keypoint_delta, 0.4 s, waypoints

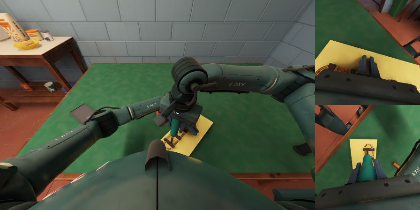R 65 333 198, 0 100 1, -87 0 50, 35. L 188 477 252, 59 63 -50, -64 0 -77, 9. Base. Head 0 48. Camera 505, 0 74 67, 100 0 0

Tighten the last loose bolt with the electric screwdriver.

R507501499469500516528501482 L500502500497500496502500503 B500500500 E499500
